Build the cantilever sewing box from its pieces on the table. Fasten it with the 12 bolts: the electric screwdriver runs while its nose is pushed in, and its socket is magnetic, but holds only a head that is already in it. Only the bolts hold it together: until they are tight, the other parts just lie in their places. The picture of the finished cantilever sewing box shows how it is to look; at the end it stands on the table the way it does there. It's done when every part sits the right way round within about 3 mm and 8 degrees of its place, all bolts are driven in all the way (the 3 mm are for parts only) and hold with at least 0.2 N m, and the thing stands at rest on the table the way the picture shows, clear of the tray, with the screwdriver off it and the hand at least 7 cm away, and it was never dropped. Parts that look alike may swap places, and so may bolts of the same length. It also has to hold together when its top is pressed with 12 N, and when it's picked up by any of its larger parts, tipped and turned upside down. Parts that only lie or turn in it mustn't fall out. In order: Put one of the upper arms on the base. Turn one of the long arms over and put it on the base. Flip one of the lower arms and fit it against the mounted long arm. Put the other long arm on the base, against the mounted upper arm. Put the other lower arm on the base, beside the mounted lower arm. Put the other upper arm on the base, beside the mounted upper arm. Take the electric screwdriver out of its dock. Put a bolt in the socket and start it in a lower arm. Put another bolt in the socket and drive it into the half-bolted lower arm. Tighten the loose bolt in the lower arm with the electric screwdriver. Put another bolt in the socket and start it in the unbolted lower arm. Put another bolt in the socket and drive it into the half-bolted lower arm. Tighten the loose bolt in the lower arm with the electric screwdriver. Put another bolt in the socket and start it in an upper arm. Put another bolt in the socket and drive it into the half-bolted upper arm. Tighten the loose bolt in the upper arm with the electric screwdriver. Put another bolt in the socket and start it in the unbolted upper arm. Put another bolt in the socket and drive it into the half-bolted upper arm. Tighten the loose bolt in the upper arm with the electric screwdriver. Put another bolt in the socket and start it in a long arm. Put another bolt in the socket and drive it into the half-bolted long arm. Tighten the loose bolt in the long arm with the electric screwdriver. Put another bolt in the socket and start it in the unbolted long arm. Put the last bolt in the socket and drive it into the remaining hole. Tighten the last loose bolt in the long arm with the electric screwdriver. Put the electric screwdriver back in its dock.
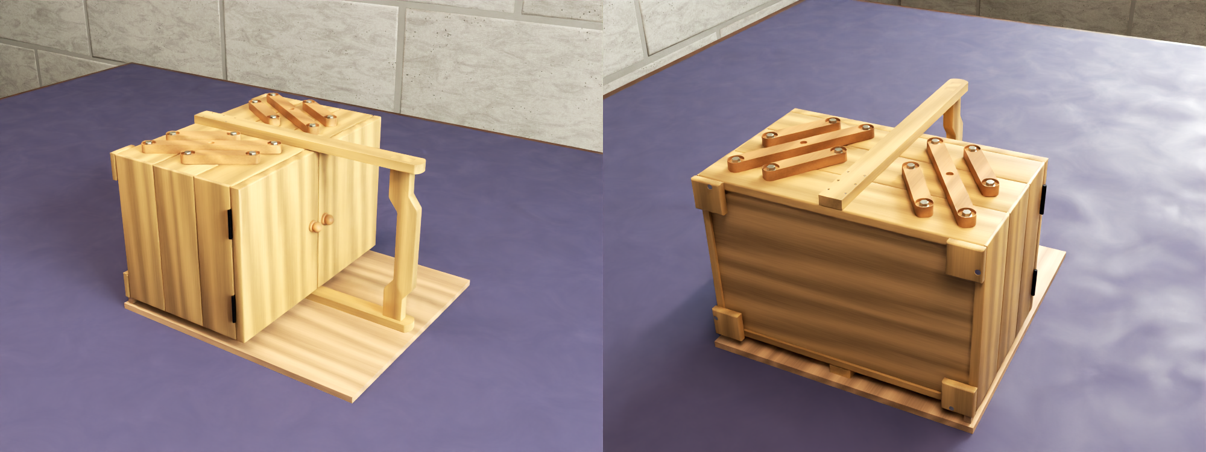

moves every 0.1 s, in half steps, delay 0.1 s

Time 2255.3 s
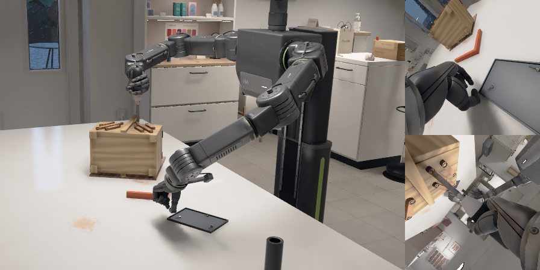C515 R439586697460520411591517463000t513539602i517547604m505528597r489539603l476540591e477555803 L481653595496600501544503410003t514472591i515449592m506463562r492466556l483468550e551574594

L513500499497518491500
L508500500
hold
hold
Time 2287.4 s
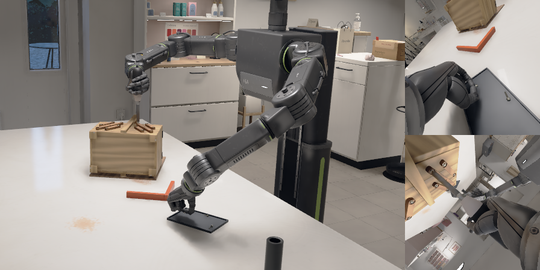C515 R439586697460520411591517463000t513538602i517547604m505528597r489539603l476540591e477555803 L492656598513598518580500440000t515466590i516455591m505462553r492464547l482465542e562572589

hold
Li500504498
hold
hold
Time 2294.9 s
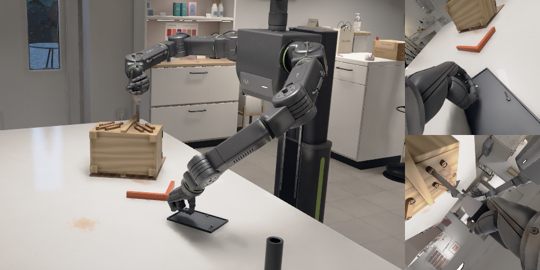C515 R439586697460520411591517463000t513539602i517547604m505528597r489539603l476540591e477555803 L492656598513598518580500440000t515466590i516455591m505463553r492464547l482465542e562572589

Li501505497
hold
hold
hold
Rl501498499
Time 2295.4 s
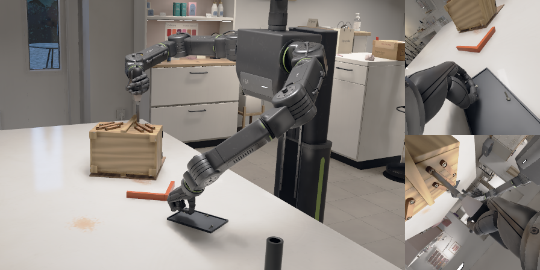C515 R439586697460520411591517463000t513538602i516547604m505528597r489539603l476540591e477555803 L492656598513598518580500440000t515466590i516455591m505463553r492464547l482465542e562572589

hold
hold
hold
Rl500499500
hold
hold
hold
hold
hold
hold
hold
hold
hold
hold
hold
hold
hold
hold
hold
hold
hold
hold
hold
hold
Rl501498499
hold
hold
hold
Rl500499500
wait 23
Rl501498499
hold
hold
hold
Rl500499500
hold
hold
hold
hold
hold
hold
hold
hold
hold
hold
hold
hold
Ri499490496
hold
hold
Ri501492497
hold
hold
Ri500491497
hold
hold
Ri499490497
hold
hold
Ri500491497
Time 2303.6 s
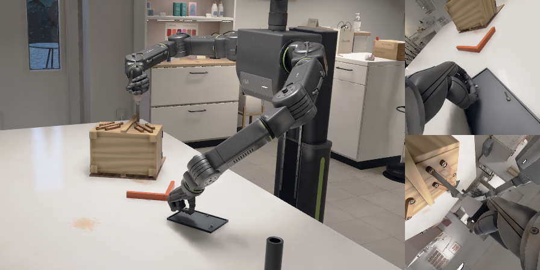C515 R439586697460520411591517463000t513539602i517547604m505528597r489539603l477539591e477555803 L492656598513598518580500440000t515466590i516455591m505463553r492464547l482465542e562572589

hold
hold
hold
hold
Rt497512495
hold
hold
hold
hold
hold
hold
hold
hold
hold
hold
hold
hold
hold
hold
Ri500490496
hold
hold
Rt498511495
hold
Rt498511496
hold
hold
hold
Rt498512495
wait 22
Rt498511496
hold
hold
hold
Rt498512495
hold
hold
hold
hold
hold
hold
Rt498511496
hold
hold
hold
Rt498512495
hold
hold
Rl501498499
hold
hold
Rl501499500
hold
Rl500499500
hold
hold
Rt498511496
hold
hold
Ri499491497
hold
hold
Ri500491497
hold
hold
hold
hold
hold
hold
hold
hold
hold
hold
hold
hold
hold
hold
hold
Rm500499499
hold
Rt498512495
hold
Rl500499500
hold
hold
hold
hold
Rl501498499
hold
hold
hold
Rt497511496
hold
hold
Rt498512495
hold
hold
hold
hold
hold
hold
hold
hold
Rl500499500
hold
hold
hold
hold
hold
hold
Rt497511496l501498499
hold
hold
Rt497512495
Ri501491497
hold
hold
hold
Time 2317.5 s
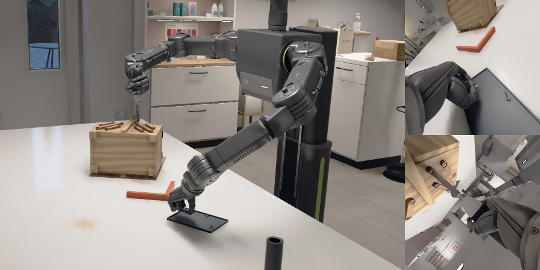C515 R439586697460520411591517463000t513538602i517547604m505528597r489539603l476540591e477555803 L492656598513598518580500440000t515466590i516455591m505463553r492464547l482465542e562572589

hold
hold
hold
hold
hold
hold
Rt498511496
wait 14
Rt498512495
hold
hold
Rt498511496
hold
Rl501498499
hold
hold
Rl500499500
hold
hold
hold
hold
hold
hold
hold
hold
hold
Ri499490496
Rl501498499
Rt498512495i499491497 L501498501500498500500
L501498501500494500500
L503498500500488500500
Rl500499500 L503498500500480500500
L504498499500472500500
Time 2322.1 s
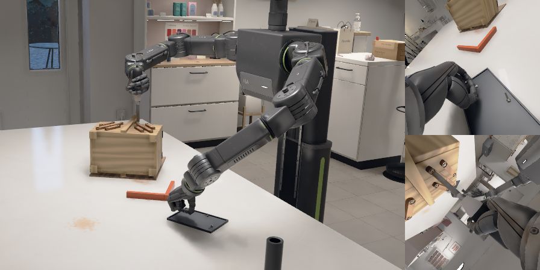C515 R439586697460520411591517463000t513539602i516547604m505528597r489539603l477539591e477555803 L492656598513597518582500443000t515466590i516455591m505462553r492464547l482465542e564571588

L504498499500464500500
L503498500500460500500
L503500500499458501500
L503498500500456503500
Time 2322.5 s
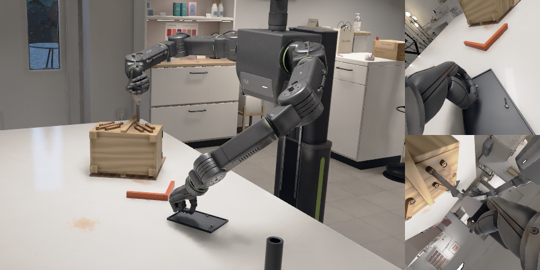C515 R439586697460520411591517463000t513539602i516547604m505528597r489539603l476540591e477555803 L492656598509597520592499460000t515466590i516455591m505463553r492464547l482465542e568569587

L504498502501456501500
L504498502500456500500
Rt498511496 L504498502500456500500
Rl500499500 L503498500500456500500
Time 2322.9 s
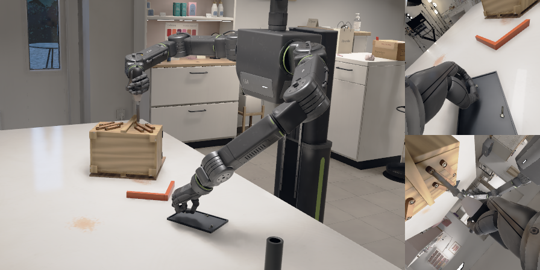C515 R439586697460520411591517463000t513539602i516547604m505528597r489539603l476540591e477555803 L492656598504598522599500485000t515466590i516455591m505462553r492464547l482465542e569564585

L501498501500456500500
L503498500500460500500
L503498500499462501500e457456507
L504498499499470501500i501504498
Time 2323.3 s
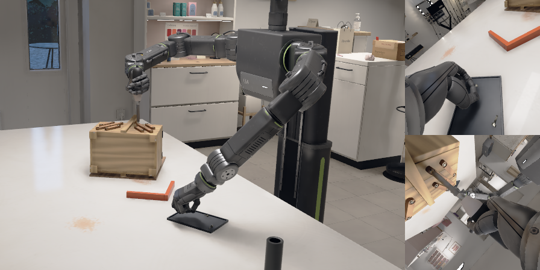C515 R439586697460520411591517463000t513539602i516547604m505528597r489539603l476540592e477555803 L492656599498597522600500509000t516466590i516455591m505463553r492464547l482465542e564556586

L504500499499476499500
L504500499499484499500e489492503
Rl501498499 Lt500495497
hold
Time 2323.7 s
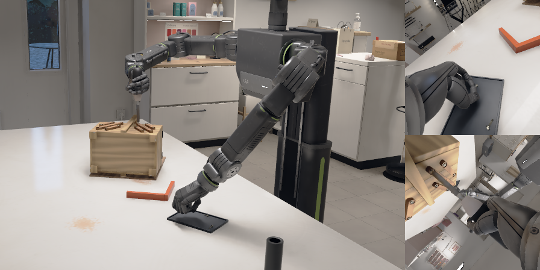C515 R439586697460520411591517463000t513539602i516547604m505528597r489539603l476540592e477556803 L492656598495598521598500522000t516466590i516455591m505463553r492464547l482465542e561554586

hold
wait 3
Rt498512495
Rl500499500 L503498500
hold
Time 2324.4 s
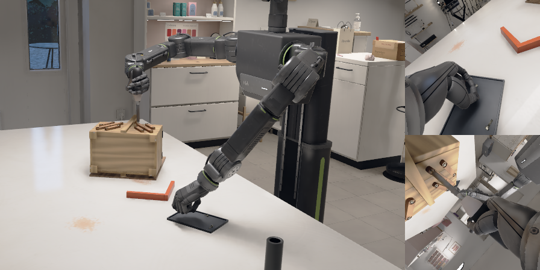C515 R439586697460520411591517463000t513539602i516547604m505528597r489539603l476540591e477556803 L492656598495598521597500523000t516466590i516455591m505463553r492464547l482465542e561554586

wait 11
R503494500 L504494504t501495497
R503492500l501498499 L507488507
R503488500 L511480514
R506486500501502499500 L515472519
R510484496499504496500 L518462525
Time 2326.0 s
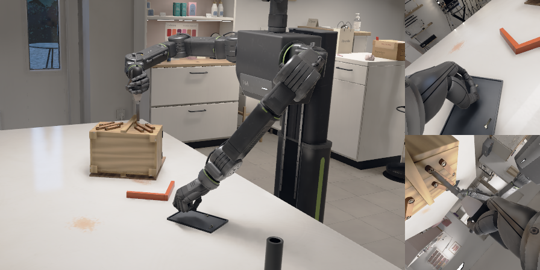C515 R439585697460520411591517463000t513539602i516547604m505528597r489539603l476540591e477555803 L493654600495598521597500523000t516466590i516455591m505463553r492464547l482465542e563552586

R517486489497508491500l500499500 L523454530
R525488482496512487500 L525446535
R532492475493516481500 L527442538
R541496467492520477500t497511495 L527444538
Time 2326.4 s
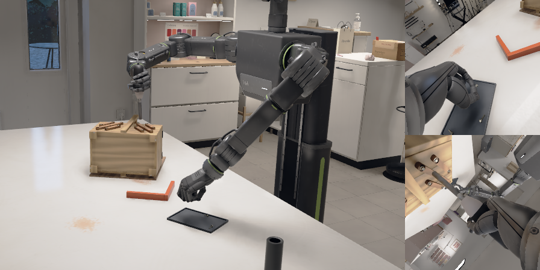C515 R442583695456521412590512458000t513539602i516547604m505528597r489539603l476540591e478555804 L496646604495598521597500523000t516466590i516455591m505463553r492464547l482465542e570548584

R548502460489524471500 L526448536
R551504455490528469500 L522456532
R554508452488530467500t497511496 L518464525e530492497
R556510452488532467500 L514474517
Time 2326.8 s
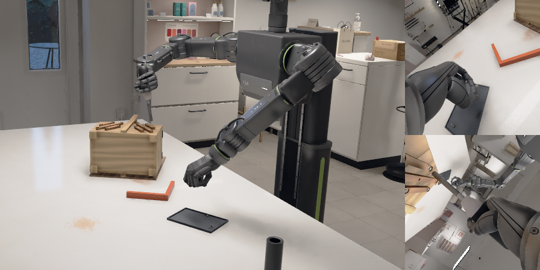C515 R448584688448523418584495446000t513539602i516547604m505528597r489539603l476540591e478558803 L500638610495598521597500523000t516466590i516456591m505463553r492464547l482465542e576545583

R558512451487532466500m501500500 L508482512
R559512452490530466500
R559512452490530466500
R558512453488532464500m500498499 L503498503
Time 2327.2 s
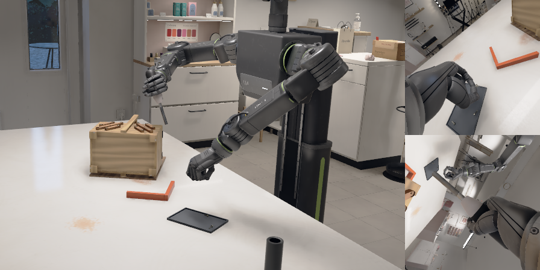C515 R457586680439529426570476433000t513539602i516547604m505528597r489539603l476540591e477570800 L501636612495598521597500523000t516466590i516456591m505463553r492464547l482465542e578544583

R554512455487532466500e525636448
R549516459487534466500
R546522462487534466500t498511495m500499499
R542530466487534466500
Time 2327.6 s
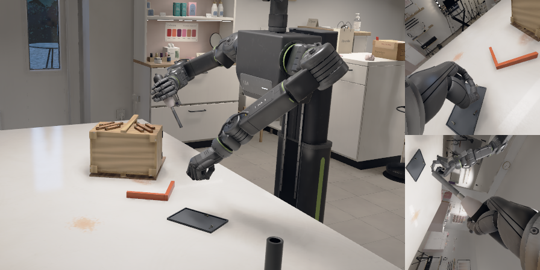C515 R465589672433537435552460424000t513539602i516547604m505528597r489539603l476540591e482591791 L501636612495598521597500523000t516466590i516456591m505463553r492464547l482465542e578544583

R539536469487532466500
R533546471487532466500
R530552474487534466500l500498499e589600437
R528556477487534466500
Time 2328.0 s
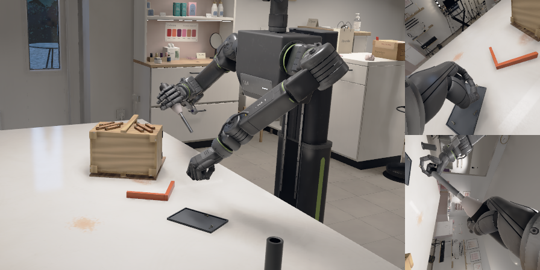C515 R471596667431546444528446421000t513539602i516547604m505528597r489539603l476540591e494610781 L501636612495598521597500523000t516466590i516456591m505463553r492464547l482465542e578544583

R527558480487534466500
R526558478487532466500
R526560478487532466500
R526560478488532464500
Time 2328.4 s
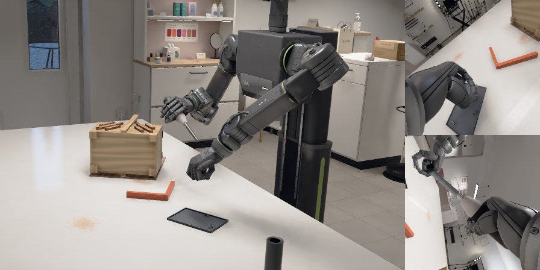C515 R475606663431555453502437422000t513539602i516547604m505528597r489539603l477539591e512622771 L501636612495598521597500523000t516466590i516456591m505463553r492464547l482465542e578544583

R526560478490532466500 Li500503498
R526560478490532466500l499499500e599526445
R525560479487532466500e579518450
R525560479487532466500e562510455
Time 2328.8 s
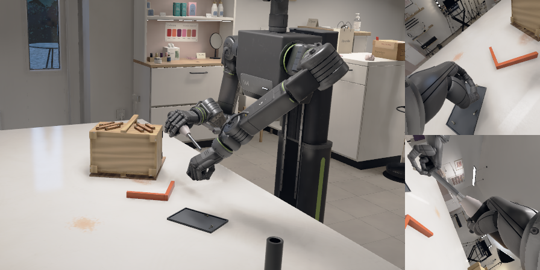C515 R479617660435566462476435428000t513539602i516547604m505528597r489539603l476540591e529627762 L501636612495598521597500523000t516466590i516455591m505463553r492464547l482465542e578544583

R523558481487532466500e549508456
R523558481488532464500t498511496e541504456
R525558479487530466500e531502457
R525558479488530467500e524500458
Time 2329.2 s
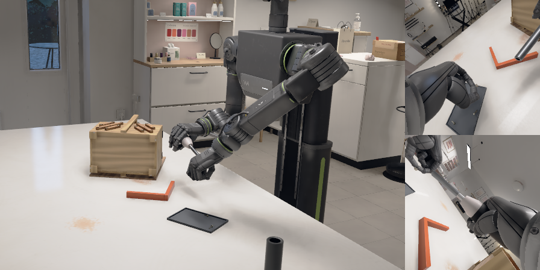C515 R482628656443575467451437440000t513539602i516547604m505528597r489539603l476540591e536628755 L501636612495598521597500523000t516466590i516455591m505463553r492464547l482465542e578544583

R523556478488530467500e515500458
R522552477491528470500e504500458
R521544472491524473500e498500458
R519534471492520477500
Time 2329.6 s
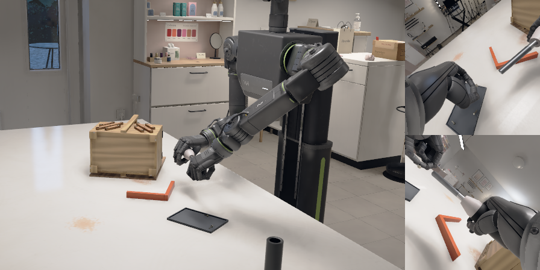C515 R486638652452583471432444454000t513539602i516547604m505528597r489539603l476540591e538628748 L501636612495598521597500523000t516466590i516455591m505463553r492464547l482465542e578544583

R515526472495516483500e493498460 Lt500494496
R513516473496510487500e485496467
R511508476e478498474
R506502483e478498482
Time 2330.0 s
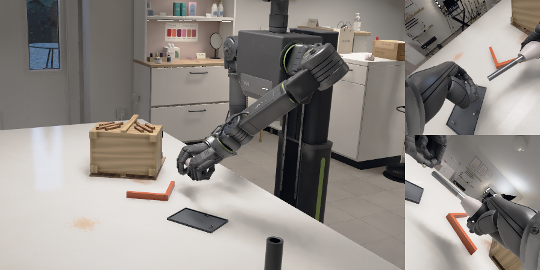C515 R489643647457586472423449462000t513539602i516547604m505528597r489539603l476540591e537628743 L501636612495598521597500523000t516466590i516455591m505463553r492464547l482465542e578544583

R505500490
Re485498493
hold
hold
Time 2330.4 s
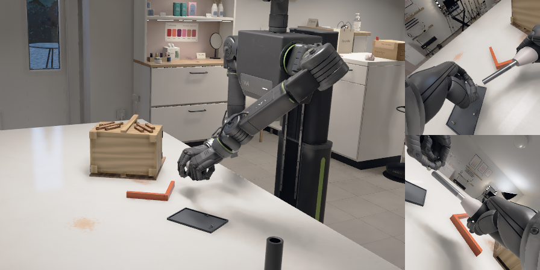C515 R489643645458586472422450462000t513539602i516547604m505528597r489539603l476540591e534627742 L501636612495598521597500523000t516466590i516455591m505463553r492464547l482465542e578544583

hold
R501496501
hold
Lt501490493i501508496m500500501r500500501l500501501
Lt502484489i503513492
Rm499500500 Lt502483488i503514491l500500501
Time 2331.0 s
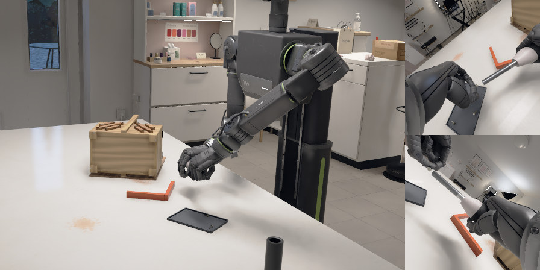C515 R489643645458586472422450462000t513539602i516547604m505528597r489539603l476540591e534627741 L501636612495598521597500523000t516466590i516455591m505463553r492464547l482465543e578544583

Rl500498499 Li503515490
Lt503483487m500500499l500499500
Lr500499499
Rm501500500l499499500
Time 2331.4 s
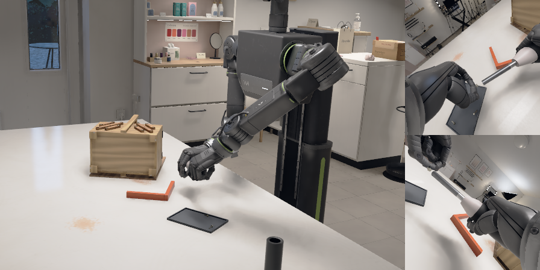C515 R489643645458586472422450462000t513539602i516547604m504528597r489539603l476540591e534627741 L501636612495598521597500523000t516465590i516455591m505463553r492464548l481465543e578544583

hold
hold
Rm500499499
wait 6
Ri501490496
hold
hold
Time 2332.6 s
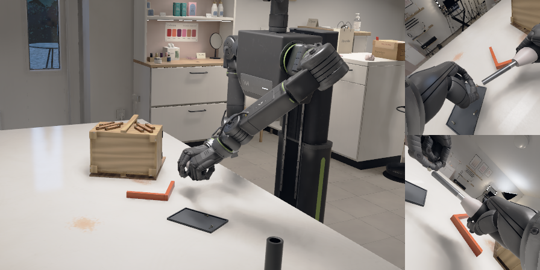C515 R489643645458586472422450462000t513539602i517547604m505528597r489539603l476540591e534627741 L501636612495598521597500523000t516465590i516455591m505463553r492463547l481464543e578544583

Ri499492497l500498499
hold
hold
Ri500491497l500499500
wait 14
Lt502483486
hold
hold
hold
hold
hold
hold
hold
hold
hold
hold
R500498500e489500497
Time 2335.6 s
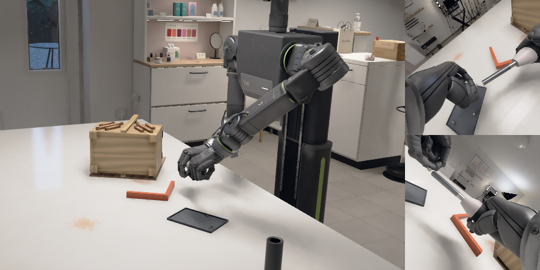C515 R489643645458586472422450462000t513539602i517547604m505528597r489539603l476540591e534627741 L501636612495598521597500523000t516465590i516455591m505463553r492463547l481464543e578544583

R497498500
Re475500496
R497496500
Re479498498
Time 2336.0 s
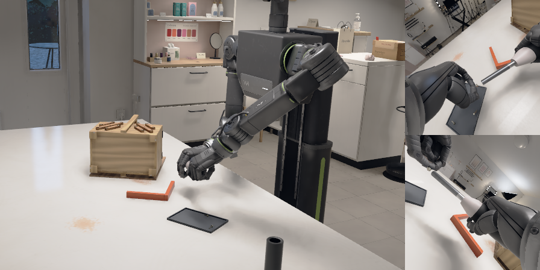C515 R489643644458586472422450462000t513539602i517547604m505528597r489539603l476540591e531628741 L501636612495598521597500523000t516465590i516455591m505463553r492463547l481464543e578544583

hold
hold
hold
hold
hold
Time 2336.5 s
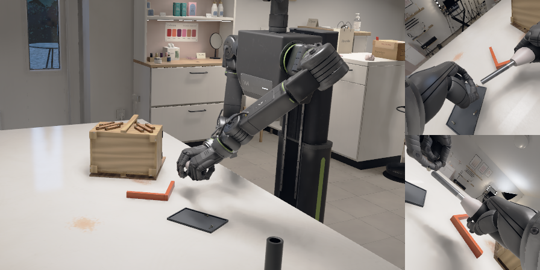C515 R489643644458586472422450462000t513539602i517547604m505528597r489539603l476540591e529627741 L501636612495598521597500523000t516465590i516455591m505463553r492463547l481464543e578544583

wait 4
Li503515490
hold
hold
Rl501498499 Lt502482486
hold
hold
Rl500499500
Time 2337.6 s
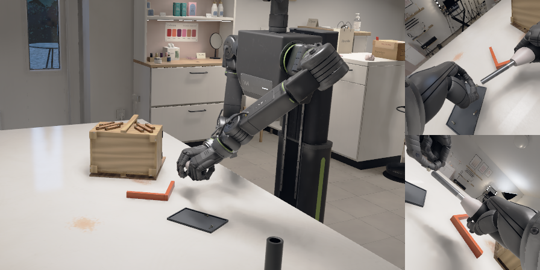C515 R489643644458586472422450462000t513539602i518547604m505528597r489539603l476540591e529627741 L501636612495598521597500523000t515465590i516455591m505463553r492463547l481464543e578544583

hold
hold
hold
Rt499511496
hold
hold
hold
hold
hold
hold
Rt499512495
hold
hold
hold
hold
Rt498511496
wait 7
Rt499512495
Lt502482485
hold
Ri500490496
hold
Rt498511496
hold
hold
hold
hold
Rt499512495l501498500
hold
hold
hold
hold
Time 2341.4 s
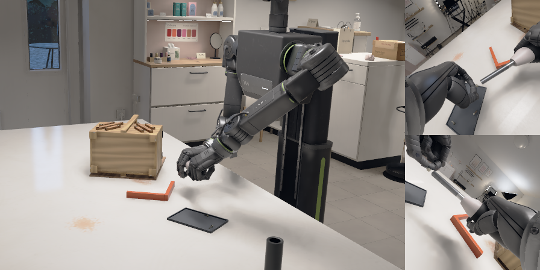C515 R489643644458586472422450462000t513539602i518546604m505528597r489539603l477539591e529627741 L501636612495598521597500523000t515465590i516455591m505463553r492463547l481464543e578544583

Rl502498499
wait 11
Rm500499499
Rl502499499
hold
hold
hold
hold
Rl500499500
hold
hold
hold
Li503515490
Rm500499500
hold
